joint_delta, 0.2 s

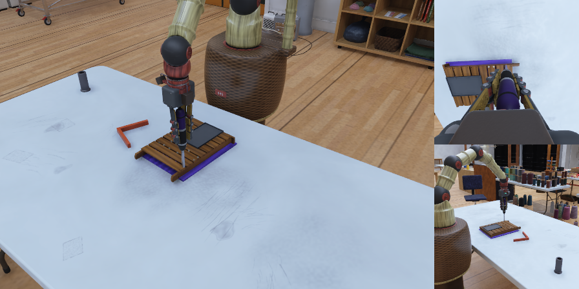R joints -17 35 27 68 0 51 -69, 695 208 170, 1 0 -100, 100 -7 1, 29. Torso joints 255. Base. Camera 1415 891 828, -65 -49 -58, -60 80 0

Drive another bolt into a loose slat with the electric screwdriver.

R501491501506500498500471
